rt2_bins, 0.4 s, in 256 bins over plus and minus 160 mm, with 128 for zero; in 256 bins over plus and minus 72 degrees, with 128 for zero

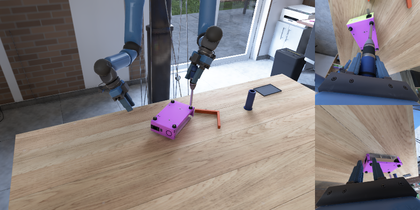R 437 -375 895, 26 43 -87, -86 50 -1, 28. L 475 -79 1005, 10 -49 -87, 98 19 1, 38. Base. Camera 1356 -606 1547, -77 31 -56, 37 93 0

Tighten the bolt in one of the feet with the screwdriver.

0 128 128 128 128 128 128 178 128 129 122 128 128 128 179 128 128 128
